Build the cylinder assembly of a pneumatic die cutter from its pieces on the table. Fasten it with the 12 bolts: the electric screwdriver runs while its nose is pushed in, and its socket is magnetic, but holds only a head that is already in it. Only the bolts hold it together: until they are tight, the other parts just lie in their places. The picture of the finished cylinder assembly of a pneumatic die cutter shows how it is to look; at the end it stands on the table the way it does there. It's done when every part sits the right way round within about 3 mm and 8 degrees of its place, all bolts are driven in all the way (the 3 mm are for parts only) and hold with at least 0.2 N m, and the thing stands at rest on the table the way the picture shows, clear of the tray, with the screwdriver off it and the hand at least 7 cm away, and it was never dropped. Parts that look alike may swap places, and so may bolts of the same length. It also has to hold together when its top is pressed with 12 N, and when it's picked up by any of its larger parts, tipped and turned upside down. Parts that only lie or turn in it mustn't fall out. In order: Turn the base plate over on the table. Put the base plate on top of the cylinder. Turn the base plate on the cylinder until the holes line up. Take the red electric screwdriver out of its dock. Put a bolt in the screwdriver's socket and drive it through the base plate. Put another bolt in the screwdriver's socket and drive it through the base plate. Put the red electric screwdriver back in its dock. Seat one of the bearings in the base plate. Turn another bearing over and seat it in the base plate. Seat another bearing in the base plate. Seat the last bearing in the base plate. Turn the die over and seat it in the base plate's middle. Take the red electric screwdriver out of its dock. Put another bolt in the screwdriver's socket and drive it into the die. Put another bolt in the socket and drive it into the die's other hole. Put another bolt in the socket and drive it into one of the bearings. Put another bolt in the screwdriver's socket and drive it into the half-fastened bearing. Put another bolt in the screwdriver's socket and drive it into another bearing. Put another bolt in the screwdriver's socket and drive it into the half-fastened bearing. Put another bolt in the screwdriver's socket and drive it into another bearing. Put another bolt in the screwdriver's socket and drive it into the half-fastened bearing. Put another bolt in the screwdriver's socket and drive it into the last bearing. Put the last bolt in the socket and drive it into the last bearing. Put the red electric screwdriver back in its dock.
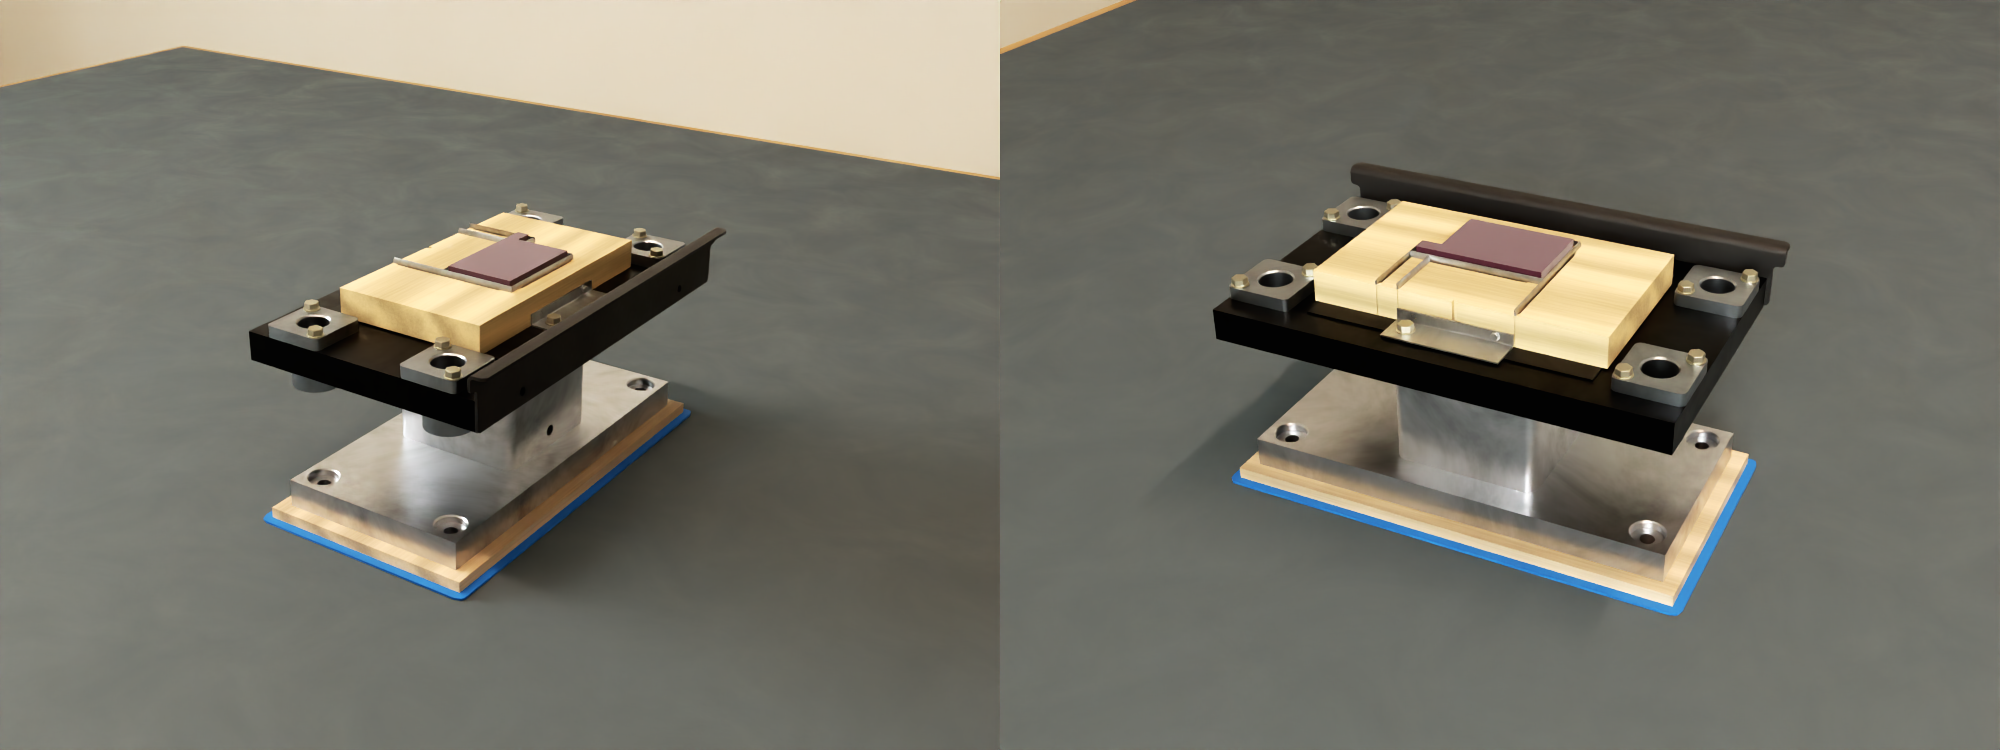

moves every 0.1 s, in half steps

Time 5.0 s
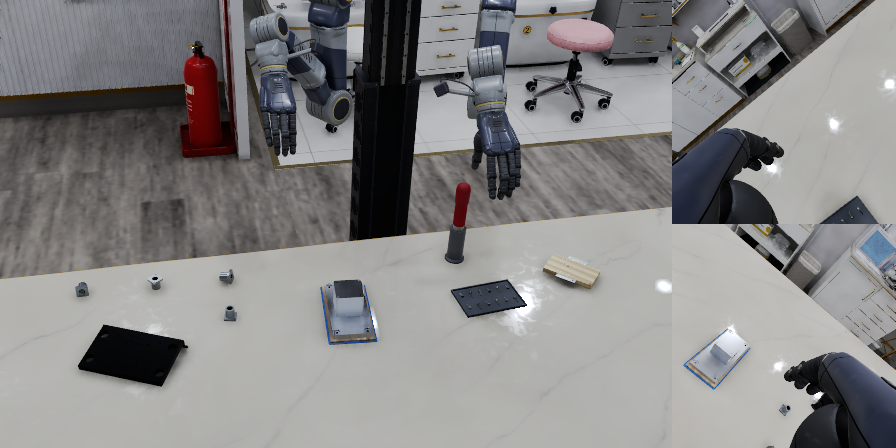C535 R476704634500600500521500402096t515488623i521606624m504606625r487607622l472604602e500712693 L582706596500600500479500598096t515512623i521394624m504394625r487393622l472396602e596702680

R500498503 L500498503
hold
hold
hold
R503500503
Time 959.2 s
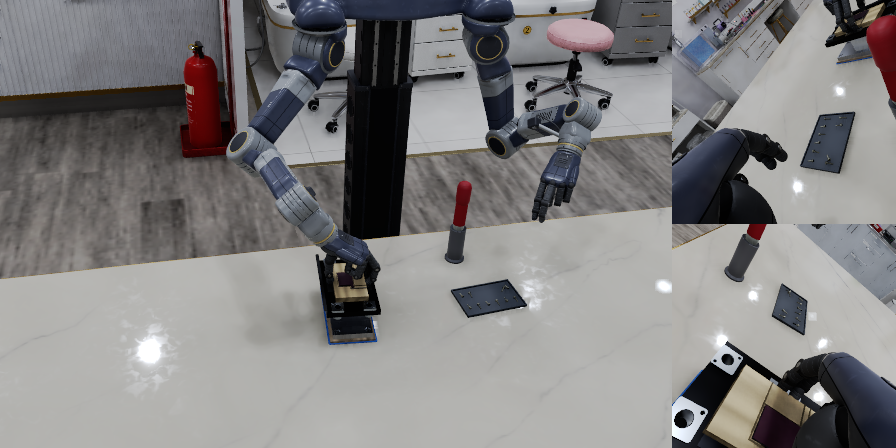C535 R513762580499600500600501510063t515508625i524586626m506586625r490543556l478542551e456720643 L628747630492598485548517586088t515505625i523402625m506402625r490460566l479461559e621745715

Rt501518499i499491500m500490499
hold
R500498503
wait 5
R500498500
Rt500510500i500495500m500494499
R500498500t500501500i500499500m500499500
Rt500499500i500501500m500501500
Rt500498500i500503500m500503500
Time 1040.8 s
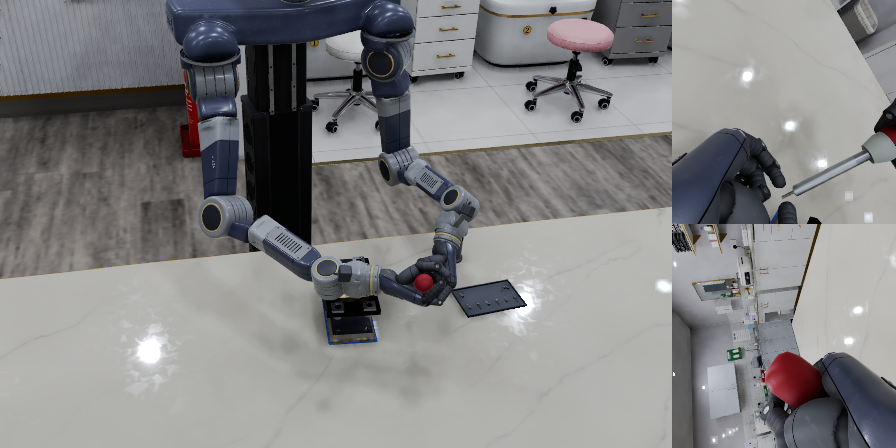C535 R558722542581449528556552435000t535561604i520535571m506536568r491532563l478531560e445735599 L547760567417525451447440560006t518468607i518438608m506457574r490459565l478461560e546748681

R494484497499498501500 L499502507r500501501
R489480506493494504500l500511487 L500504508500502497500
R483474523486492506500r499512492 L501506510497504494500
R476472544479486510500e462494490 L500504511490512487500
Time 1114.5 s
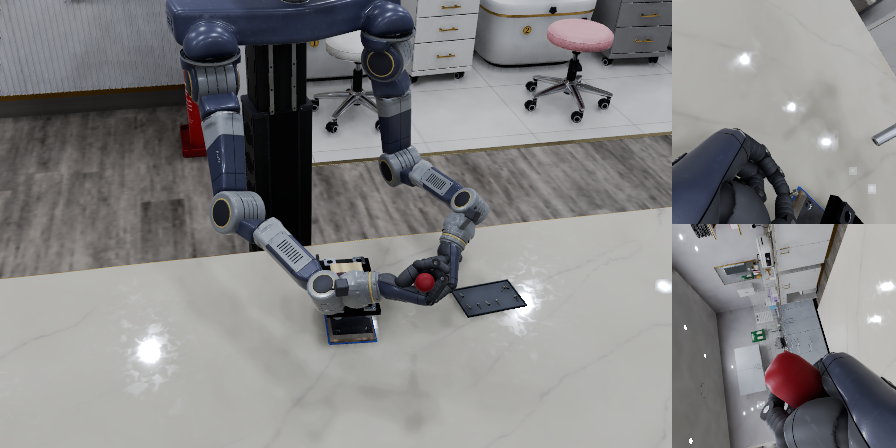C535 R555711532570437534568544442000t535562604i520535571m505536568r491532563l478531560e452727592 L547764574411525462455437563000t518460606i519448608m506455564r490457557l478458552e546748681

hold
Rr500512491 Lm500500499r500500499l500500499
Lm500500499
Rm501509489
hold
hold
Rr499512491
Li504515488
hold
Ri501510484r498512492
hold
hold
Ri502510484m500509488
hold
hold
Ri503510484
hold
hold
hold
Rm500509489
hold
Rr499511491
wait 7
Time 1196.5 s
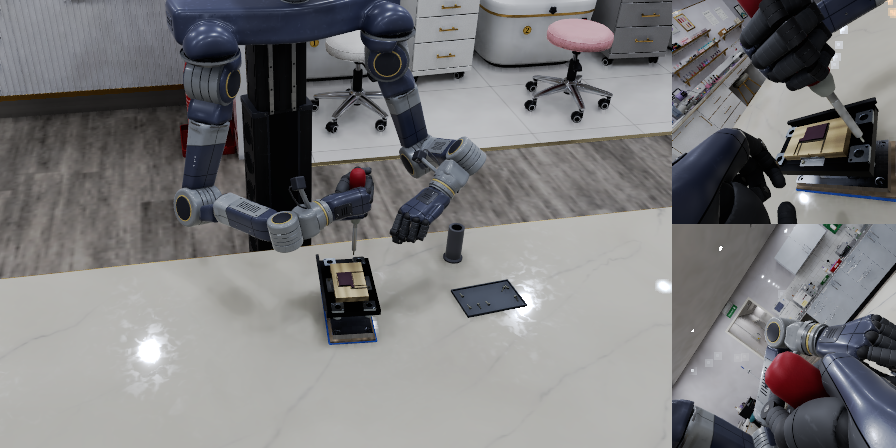C535 R520718618529490595595492471000t535562603i520535571m506536568r491532563l478531560e425747628 L543749595479596480569529566006t517468607i518438608m506456574r490460566l479461559e560744686

hold
hold
hold
hold
Ri501510483
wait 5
Ri503510484
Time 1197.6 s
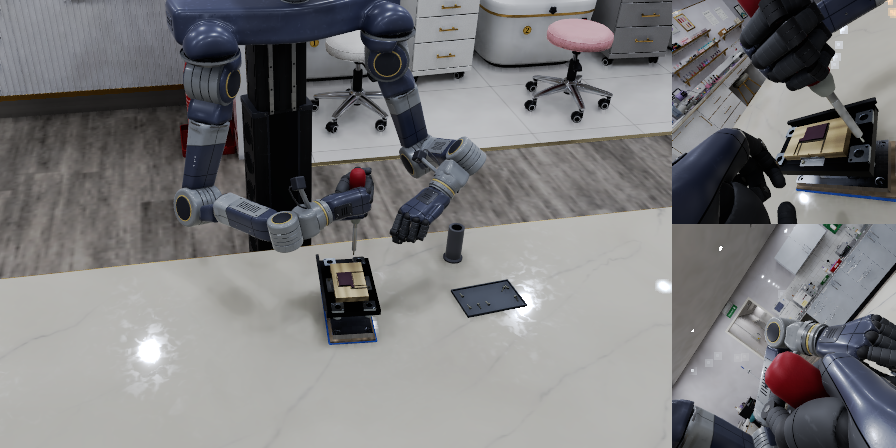C535 R520718618529490595595492471000t535562603i520535571m506536568r491532563l478531560e425747628 L543749595479596480569529566006t517468607i518438608m506456574r490460566l479461559e560744686

hold
hold
hold
hold
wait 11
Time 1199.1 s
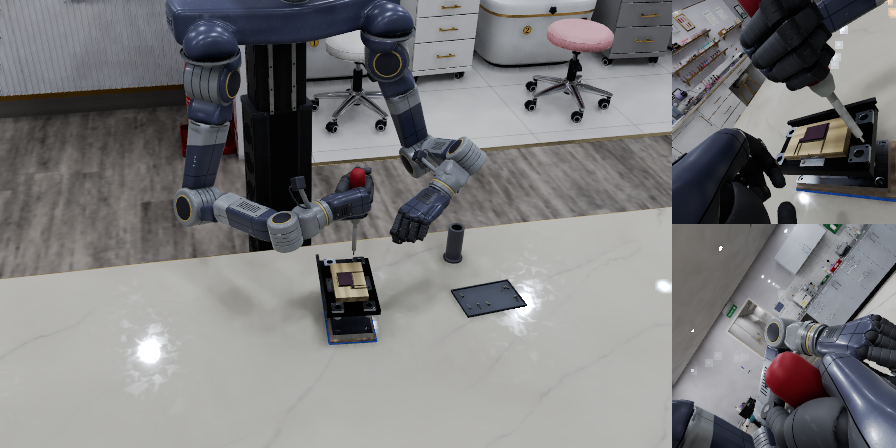C535 R520718618529490595595492471000t535562603i520535571m506536568r491532563l478531560e425747628 L543749595479596480569529566006t517468607i518438608m506456574r490460566l479461559e560744686

hold
Rm499509488
hold
hold
hold
Rm500509488
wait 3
Rm501509488
Rr499511491
hold
hold
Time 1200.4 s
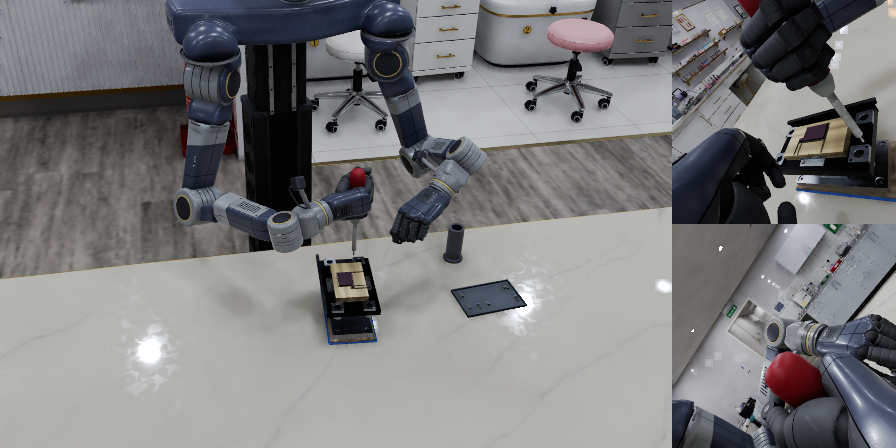C535 R520718618529490595595492471000t535562603i520535571m506536568r491532563l478531560e425747628 L543749595479596480569529566006t517468607i518438608m506456574r490460566l479461559e560744686

hold
hold
Ri501510484
hold
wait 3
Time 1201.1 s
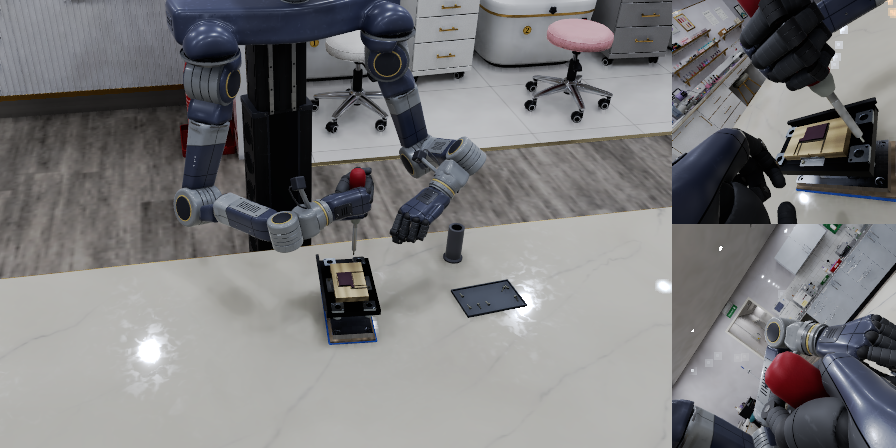C535 R520718618529490595595492471000t535562603i519535571m506536568r491532563l478531560e425747628 L543749595479596480569529566006t517468607i518438608m506456574r490460566l479461559e560744686

Ri503510484r499512492
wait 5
Rm500509489
R499500501
R500504503
R500506506
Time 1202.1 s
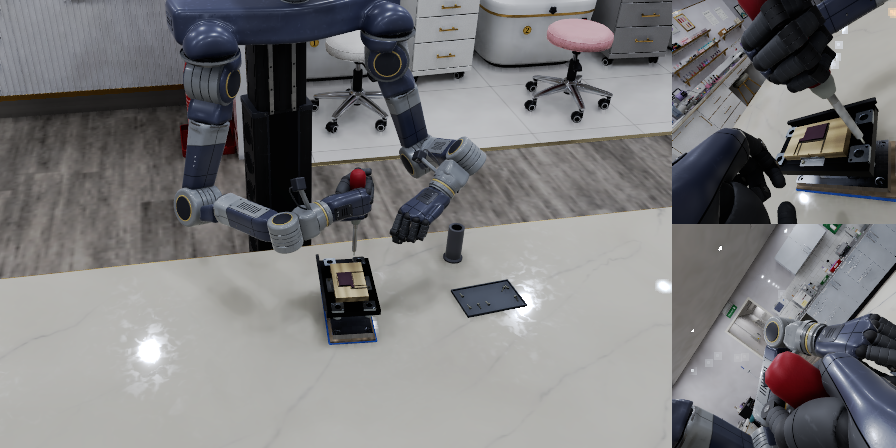C535 R520719618529490595595492471000t535562603i520535571m506536568r491532563l478531560e425747628 L543749595479596480569529566006t517468607i518438608m506456574r490460566l479461559e560744686

R500506506
R500506503
Re496498496
R499502504
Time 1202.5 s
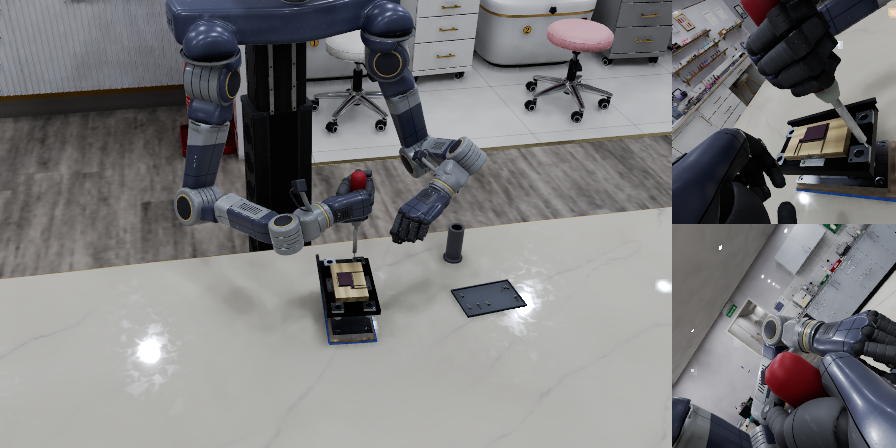C535 R520720618529490595595492471000t535562603i520535571m506536568r491532563l478531560e425747629 L543749595479596480569529566006t517468607i518438608m506456574r490460566l479461559e560744686

hold
R500500503
R501500501
R501500504
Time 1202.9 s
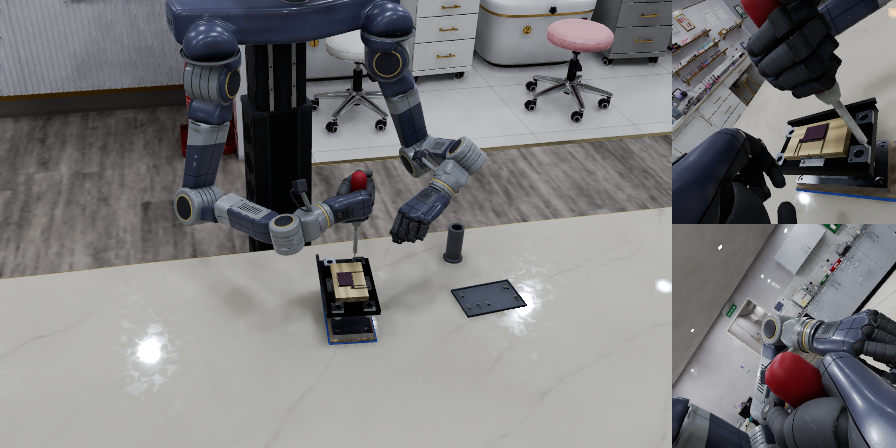C535 R521720619529490595595492471000t535562603i520535571m506536568r491532563l478531560e425747629 L543749595479596480569529566006t517468607i518438608m506456574r490460566l479461559e560744686

hold
R496498504m500509488
R494498503
R494498500
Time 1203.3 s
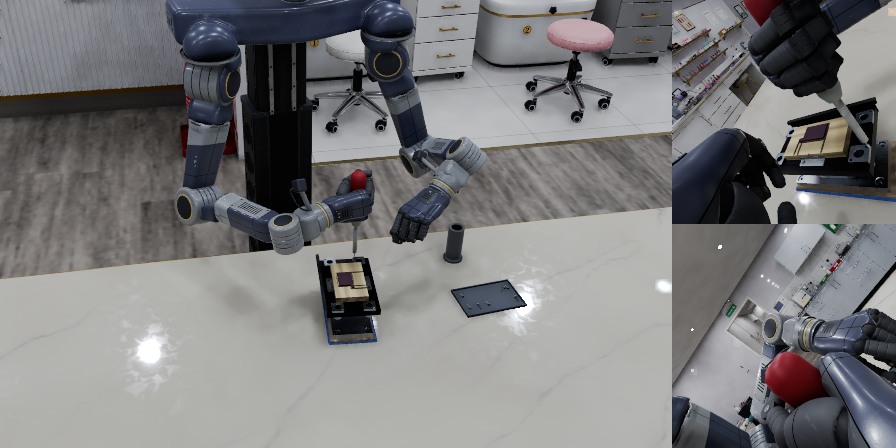C535 R520720619529490595595492471000t535562603i520535571m505536568r491532563l478531560e425747629 L543749595479596480569529566006t517468607i518438608m506456574r490460566l479461559e560744686

hold
R497500497
R500500497
R501500499
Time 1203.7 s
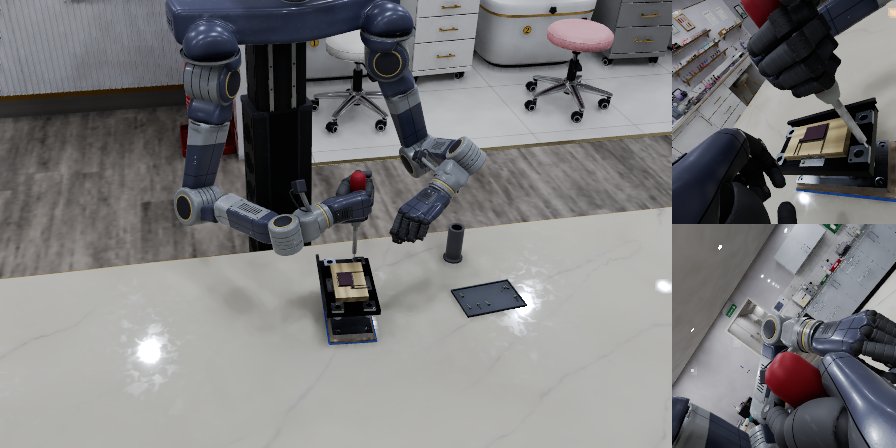C535 R520721618529490595595492471000t535562603i520535571m505536568r491532563l478531560e425747629 L543749595479596480569529566006t517468607i518438608m506456574r490460566l479461559e560744686

R503500500
R501498504
hold
R497498506
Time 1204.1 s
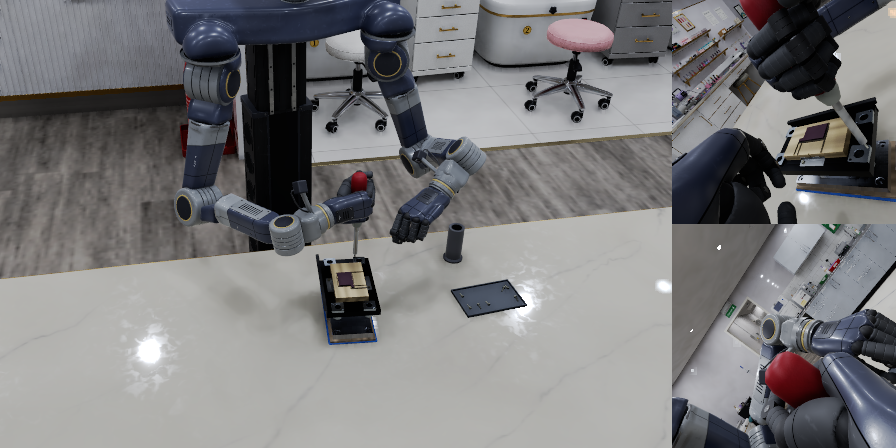C535 R521721618529490595595492470000t535562603i520535571m505536568r491532563l478531560e425747628 L543749595479596480569529566006t517468607i518438608m506456574r490460566l479461559e560744686

R496500504
R496500504
hold
R496498501
